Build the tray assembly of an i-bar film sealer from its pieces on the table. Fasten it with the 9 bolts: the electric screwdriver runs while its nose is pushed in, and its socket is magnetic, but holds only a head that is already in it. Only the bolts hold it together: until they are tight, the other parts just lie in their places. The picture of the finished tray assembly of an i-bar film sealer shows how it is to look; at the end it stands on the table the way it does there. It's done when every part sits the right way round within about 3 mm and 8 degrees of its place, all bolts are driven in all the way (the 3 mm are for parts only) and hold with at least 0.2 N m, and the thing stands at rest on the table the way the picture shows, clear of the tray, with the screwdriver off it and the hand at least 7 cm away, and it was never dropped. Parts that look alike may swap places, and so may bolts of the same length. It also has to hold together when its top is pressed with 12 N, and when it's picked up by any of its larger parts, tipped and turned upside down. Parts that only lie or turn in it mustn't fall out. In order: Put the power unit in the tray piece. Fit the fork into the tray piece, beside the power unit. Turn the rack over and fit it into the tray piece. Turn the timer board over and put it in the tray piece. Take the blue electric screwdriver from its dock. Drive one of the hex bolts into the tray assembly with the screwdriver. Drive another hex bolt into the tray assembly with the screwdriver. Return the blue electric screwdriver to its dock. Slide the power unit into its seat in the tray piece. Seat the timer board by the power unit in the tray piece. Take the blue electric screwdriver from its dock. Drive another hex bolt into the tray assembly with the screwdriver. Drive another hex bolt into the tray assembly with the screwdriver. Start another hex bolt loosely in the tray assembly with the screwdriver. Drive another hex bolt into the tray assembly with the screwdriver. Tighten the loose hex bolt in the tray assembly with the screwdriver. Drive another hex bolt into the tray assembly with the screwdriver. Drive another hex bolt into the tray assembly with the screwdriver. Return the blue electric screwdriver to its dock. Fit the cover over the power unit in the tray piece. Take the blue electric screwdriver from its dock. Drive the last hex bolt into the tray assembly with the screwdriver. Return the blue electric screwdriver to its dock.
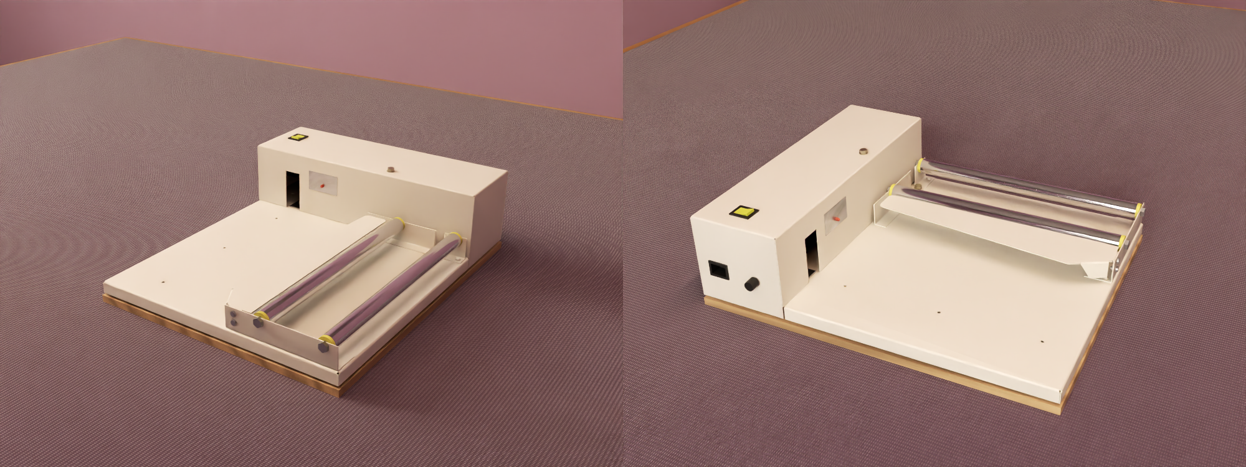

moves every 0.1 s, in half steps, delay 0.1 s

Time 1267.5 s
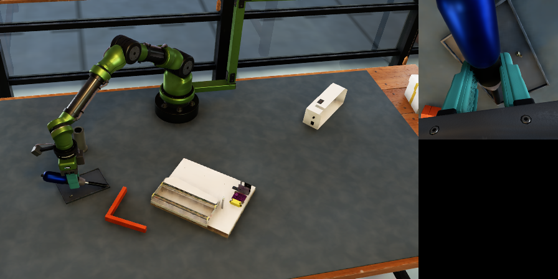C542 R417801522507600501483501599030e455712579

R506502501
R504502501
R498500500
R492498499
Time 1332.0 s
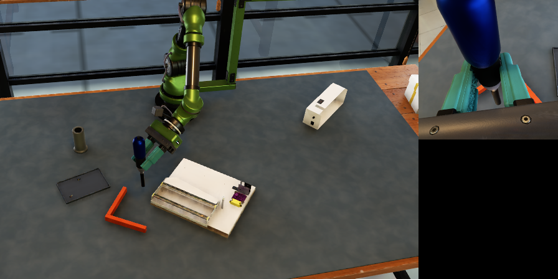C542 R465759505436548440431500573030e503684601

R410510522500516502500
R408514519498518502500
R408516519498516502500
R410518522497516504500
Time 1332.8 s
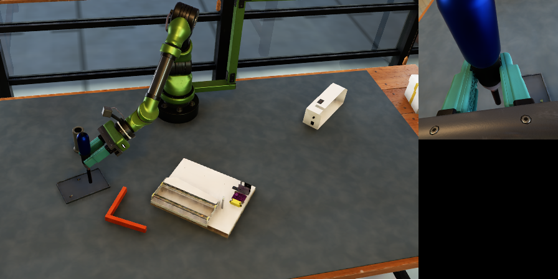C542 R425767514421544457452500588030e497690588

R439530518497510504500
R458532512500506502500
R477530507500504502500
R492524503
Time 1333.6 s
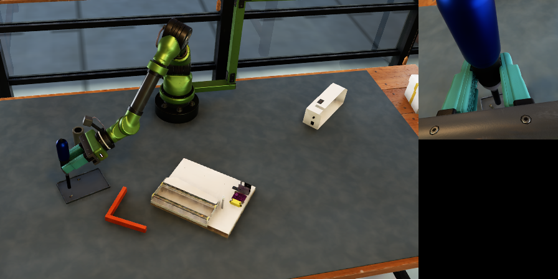C542 R412777517418542462458500591030e493697579

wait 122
R501504494500506500500
R504512488500512500500
R504516484500516500500
R504518484500518500500
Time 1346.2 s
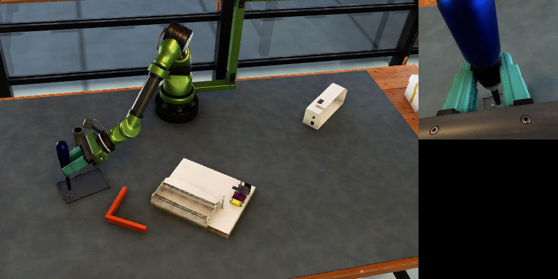C542 R412779515416542467463500593030e495700576

R504516488500512500500
R503510494500506500500
R500506498
R498506500
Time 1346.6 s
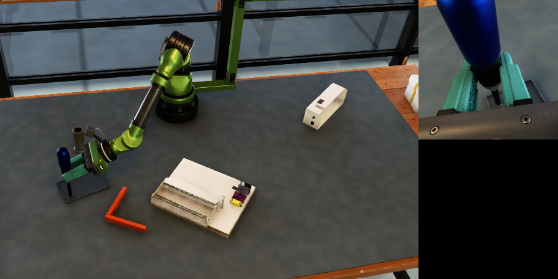C542 R413782513413543474471500596030e495703572

hold
R502502502
R506504503500504500500
R509504505500506500500
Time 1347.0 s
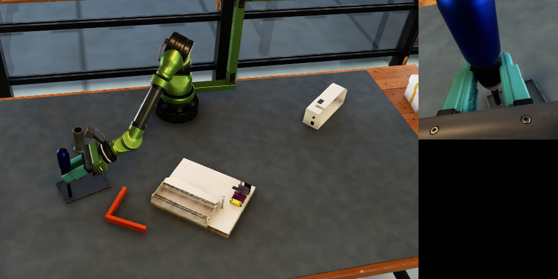C542 R413783513413542474471500596030e496704572

R513502506500510498500
R517502508500514498500
R519502509502520500500
R521502511502528500500
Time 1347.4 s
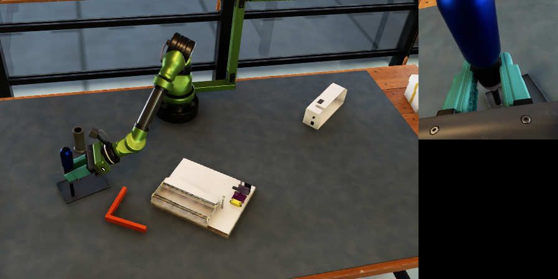C542 R415783515411542482481501598030e497705571

R524502514500532498500
R528500514500534498500
R528500514500536500500
R526500514500538500500
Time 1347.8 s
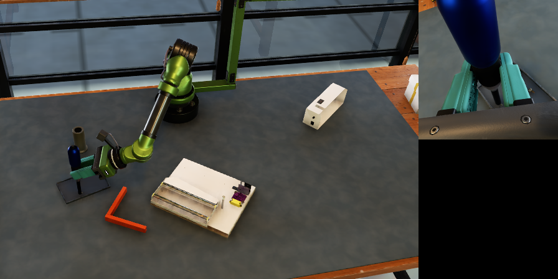C542 R421783518409542505506500600030e499709568

R526500514500536500500
R526500514500536500500
R526500516500536500500
R526500516500536500500
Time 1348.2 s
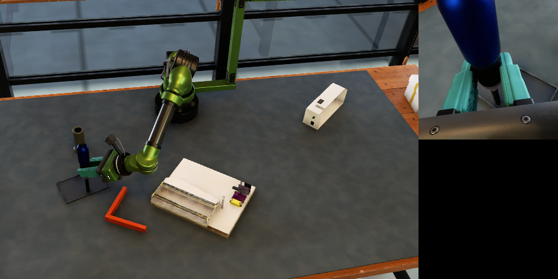C542 R427783521414542530533500594030e500716563

R526502516500534500500
R526502516500532500500
R526502516500528498500
R524502514500520498500
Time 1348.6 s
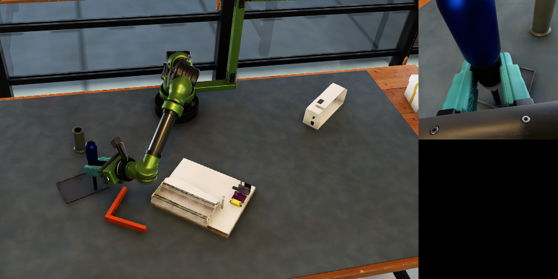C542 R433783524425542550556501583030e500723559

R519502511500512500500
R517502508
R511502506
R508502503
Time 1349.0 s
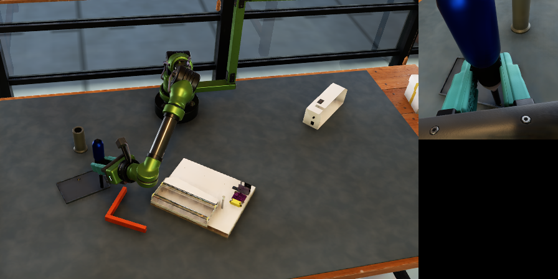C542 R437783527429542556562501578030e501723559

R506496501
R504490501
R500486502
R499490506
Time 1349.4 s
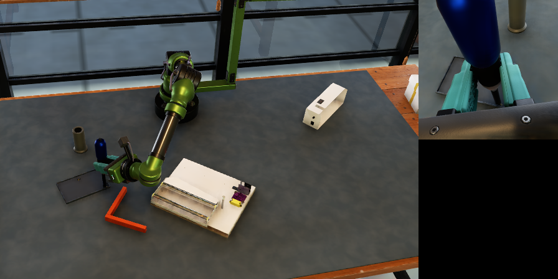C542 R438782527429543556562500578030e502722560

R499498510
R500506512
R501512508
R504516503
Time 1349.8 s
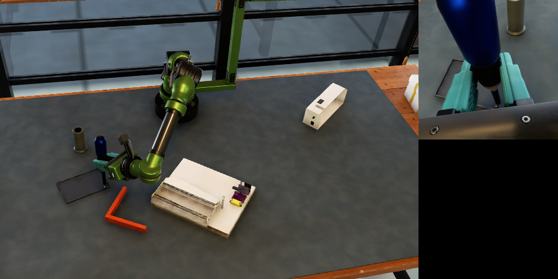C542 R438782529429542556562500578030e502721561

R505512497
R505504493
R503500492
R499500496
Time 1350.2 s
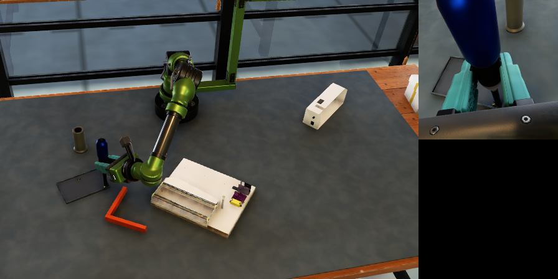C542 R439784528429542556562500579030e503722560

R495498503
R493496507
R493490505498500498500
R491484505497498495500
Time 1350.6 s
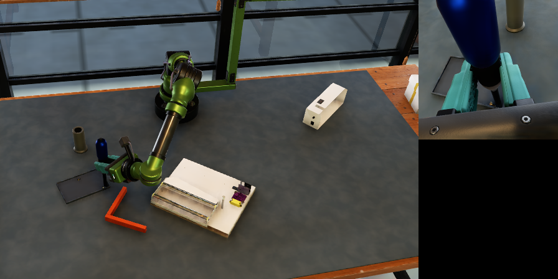C542 R438784529429543556562500578030e502721561

R482486510488494484500
R472492514480492473500
R461500519475490464500
R455508520471488460500
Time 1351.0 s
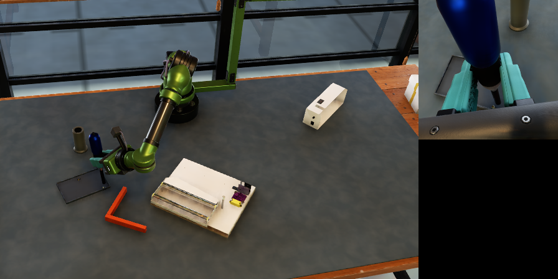C542 R433782531434559547558500581030e495708569

R453516518470486457500
R456520514472484456500
R459522506478478458500
R460522496481472461500
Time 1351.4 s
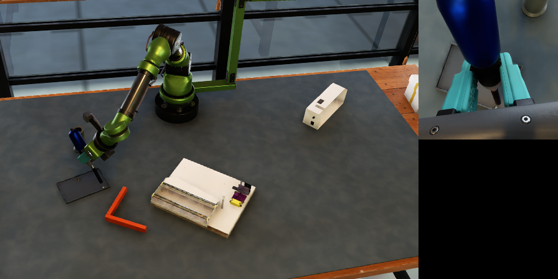C542 R423786535455586525548500588030e480698580

R464522487485466466500
R465520479486460468500
R469522473491458466500
R472524472493458467500
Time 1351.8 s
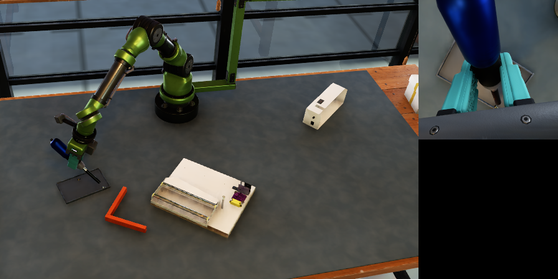C542 R415791532476597506522500598030e465700585

R476526468497458467500
R480526469499458467500
R488520472500466474500
R493514479501476482500
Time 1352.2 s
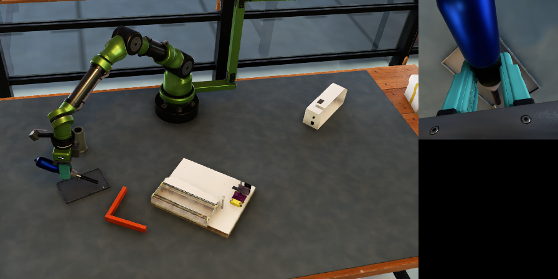C542 R410797525501600500491500600030e451712582

R498508488501486490500
hold
hold
hold
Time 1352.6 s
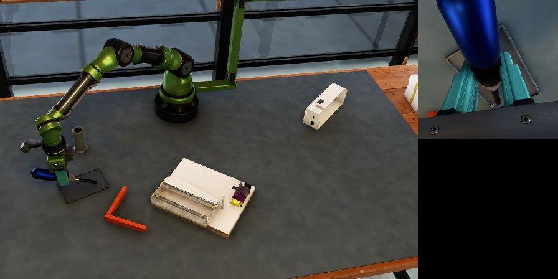C542 R409799523507600501482500598030e449716581

hold
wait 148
R505504495
R512508490
R516510486
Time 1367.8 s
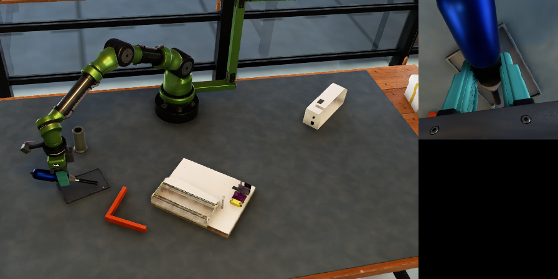C542 R411800522507600502482500598030e449716580

R518510486
R515508492
R510504497
R506502501
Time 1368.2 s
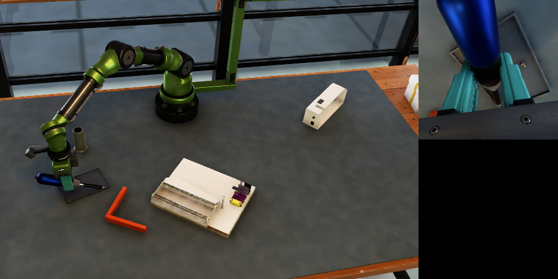C542 R414801520508600502482500598030e450717579

R506502501
R506502501497500504500
R506502501
R508504503
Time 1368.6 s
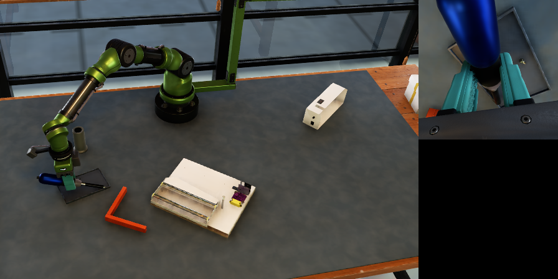C542 R415801520508600501482500598030e451715580

R508502503
R508502503
R508502501
R508502501
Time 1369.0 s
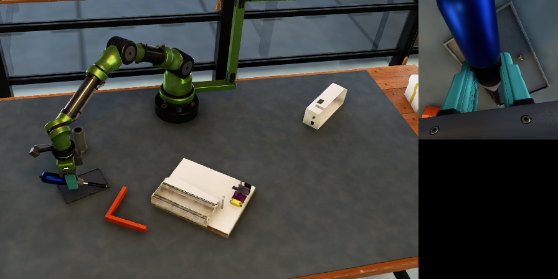C542 R416801521507600501482500598030e452713580

R510504503
R510504503
R510506503
R510504503
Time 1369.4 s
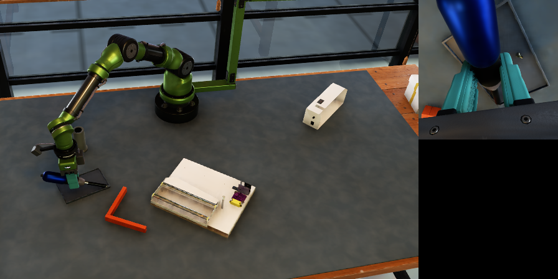C542 R417801522506600501482501598030e452712581

R508502501
hold
hold
hold
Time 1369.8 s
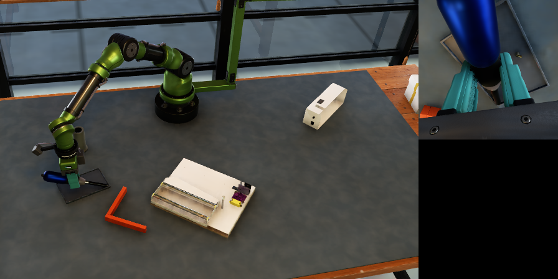C542 R417801522506600500483501598030e453712581

hold
R506502501
R500502500
R496498499
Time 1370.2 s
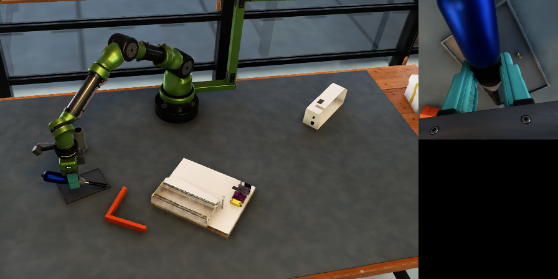C542 R417801522506600500482501598030e452712581

R490496499
R482490501
R475486507
R477486509
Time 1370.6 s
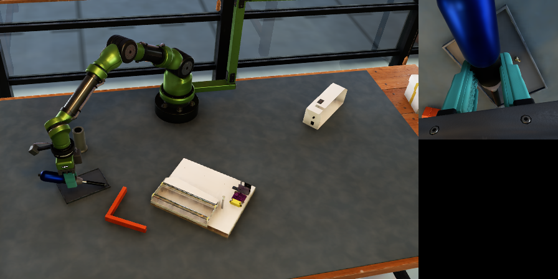C542 R414800522507600501482501598030e451713581

R482488510
hold
R496496501
hold
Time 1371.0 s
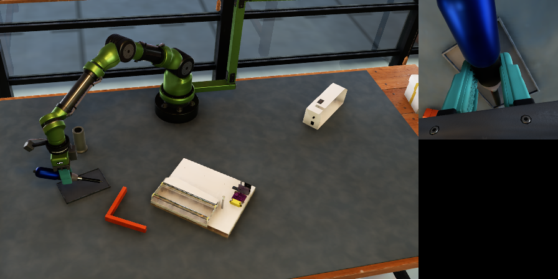C542 R411799524507600501482500598030e450713582

R500498500
hold
hold
hold
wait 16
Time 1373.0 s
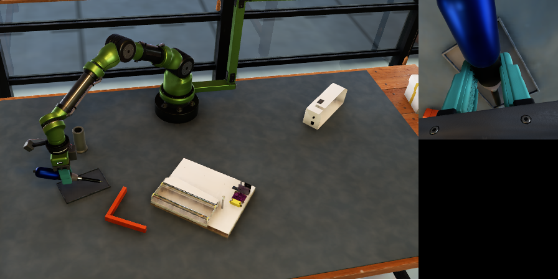C542 R411798524507600501482500598030e450713582

hold
hold
hold
hold
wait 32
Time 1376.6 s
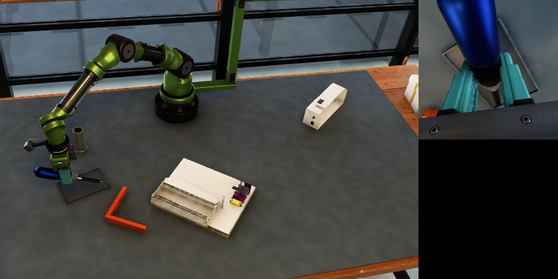C542 R411798524507600501482500598030e450713582

hold
hold
hold
hold
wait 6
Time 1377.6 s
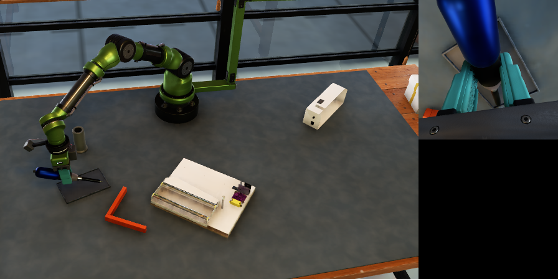C542 R411799524507600501482500598030e450713582

hold
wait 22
R500492500
R502482498500502500500
R508470497500510498500
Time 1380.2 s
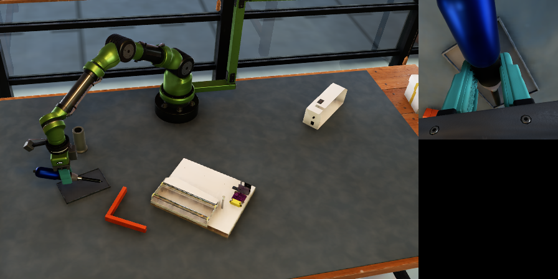C542 R412798524507600501483500598030e451712582

R514464498501518494500
R522460499501528492500
R531462498504538488500
R537464497506544487500
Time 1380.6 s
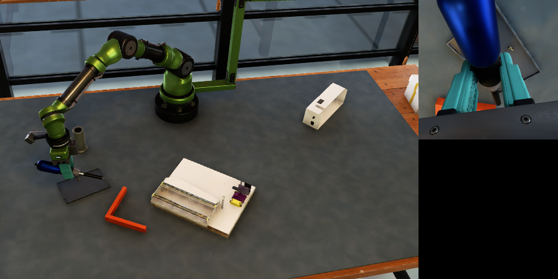C542 R416790523512599500500500600030e453709583

R539466497506548485500
R541468498508550483500
R541468496510552483500
R541470496510550483500
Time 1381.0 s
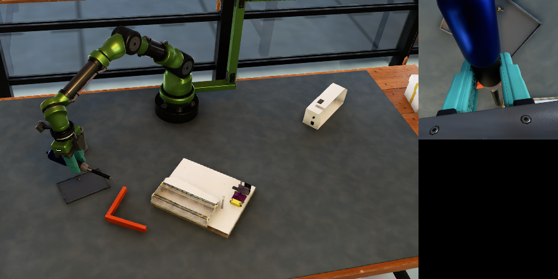C542 R424783523524597499536492593030e456706584

R541474498513550482500
R541476498515550482500
R539476497515548482500
R538476499517548482500
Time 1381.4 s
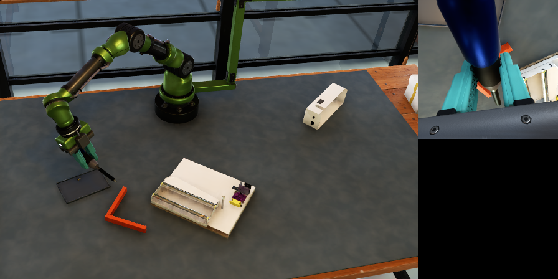C542 R434777522535593496567477571030e458704585

R540478500519548480500
R543478498521546481500
R541478498523546481500
R541480498523546481500
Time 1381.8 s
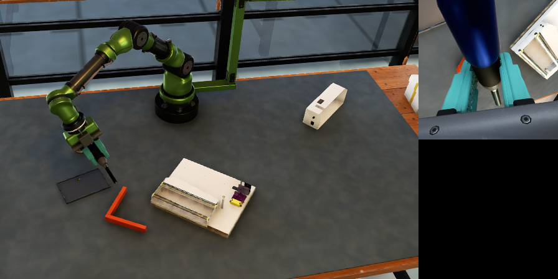C542 R443773522547588495583458538030e461702585

R540484500525544479500
R540484500527542480500
R541482498527542480500
R541482498529542480500
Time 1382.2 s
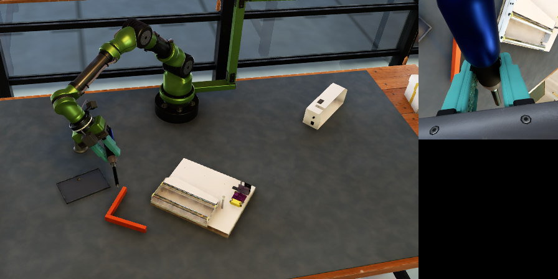C542 R452769522558581493582442500030e464700585

R541484498531542480500
R541486498531540478500
R539488497531538478500
R539488497533536478500
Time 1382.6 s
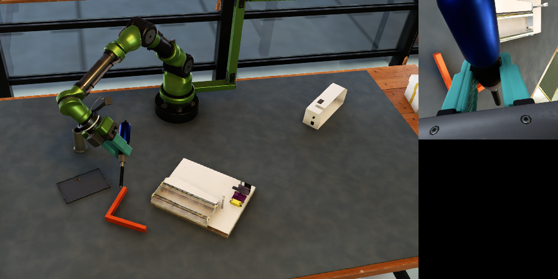C542 R461766521567573491566435461030e467699584

R539490497535536479500
R541490498535536479500
R541490498537534479500
R541492498538532477500
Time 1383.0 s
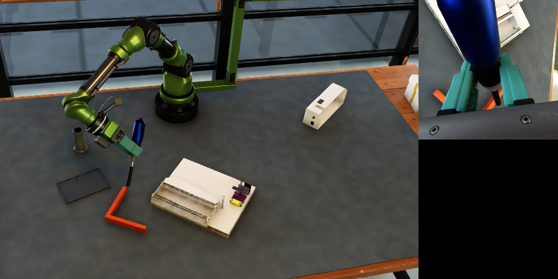C542 R470764521576564490540442429030e471698583

R539494497540532477500
R539496497540530477500
R538498499542528478500
R536500499542526478500
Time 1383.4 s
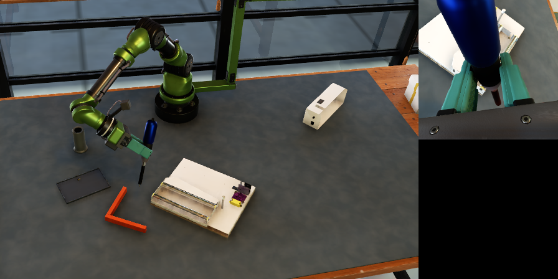C542 R479763520583554489512463408030e474698581

R536502499540524477500
R533508499535520481500
R527516498531516484500
R516524498522512489500
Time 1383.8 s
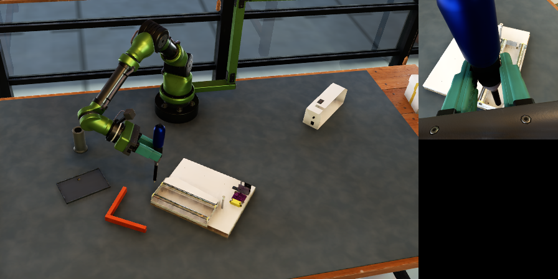C542 R486764520589544488492491401030e476700579

R508528499511506493500
R504526501505504497500
R502522500
R498512500
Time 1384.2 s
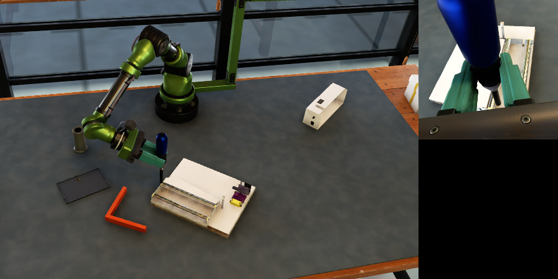C542 R488770520590541488486500401030e476703576

hold
hold
hold
hold
hold
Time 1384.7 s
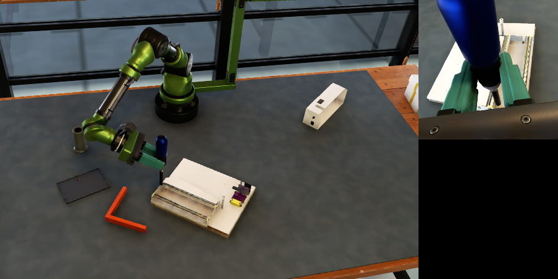C542 R488771520590541487486500401030e476703576

hold
hold
hold
hold
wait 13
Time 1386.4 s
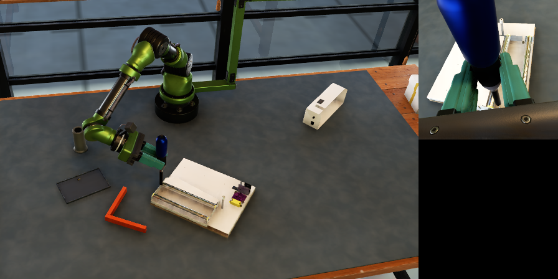C542 R488771520590541487486500401030e476703576

hold
hold
hold
hold
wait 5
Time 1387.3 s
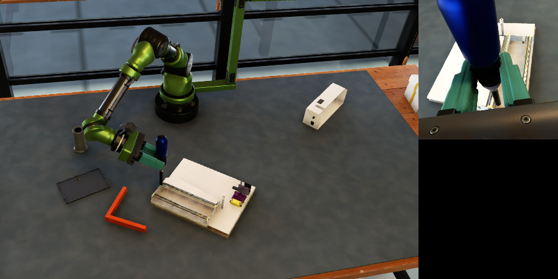C542 R488771520590541487486500401030e476703576

hold
hold
hold
hold
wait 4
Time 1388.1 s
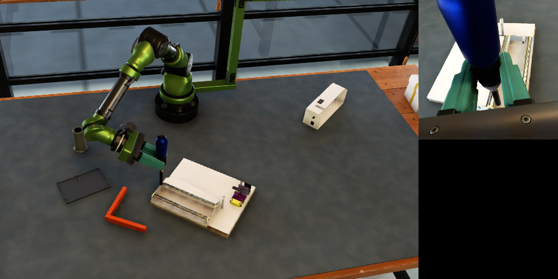C542 R488771520590541487486500401030e476703576

hold
hold
hold
hold
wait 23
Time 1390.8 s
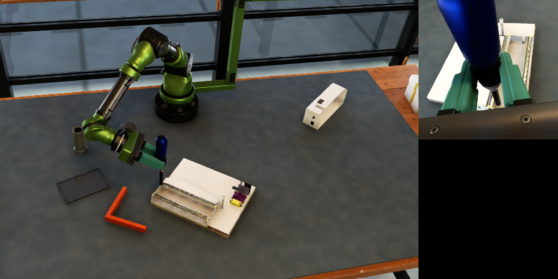C542 R488771520590541487486500401030e476703576

hold
hold
hold
hold
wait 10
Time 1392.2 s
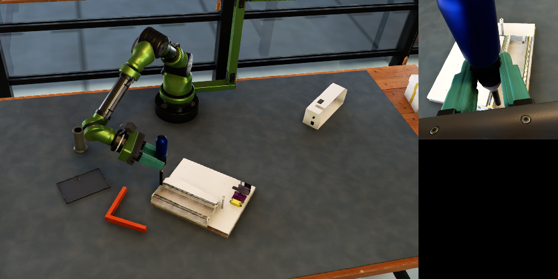C542 R488771520590541487486500401030e476703576

hold
hold
hold
hold
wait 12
